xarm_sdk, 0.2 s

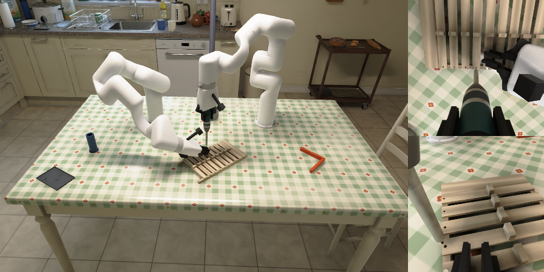R 403 -26 45, -41 76 -50, 88 48 0, 11. L 355 -13 218, 0 0 -100, 67 -74 0, 34. Camera 1507 12 891, -82 -3 -57, -4 100 1
right.set_servo_cartesian([403.1, -25.9, 45.0, 180.0, -60.0, 118.5])
right.set_gripper_position(105)
left.set_servo_cartesian([355.1, -13.3, 218.5, -179.9, 0.0, 42.4])
left.set_gripper_position(328)

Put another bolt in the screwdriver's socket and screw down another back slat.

right.set_servo_cartesian([402.9, -26.4, 42.3, 180.1, -59.8, 118.2])
left.set_servo_cartesian([355.0, -13.2, 219.7, -179.9, 0.0, 42.4])
left.set_gripper_position(3)
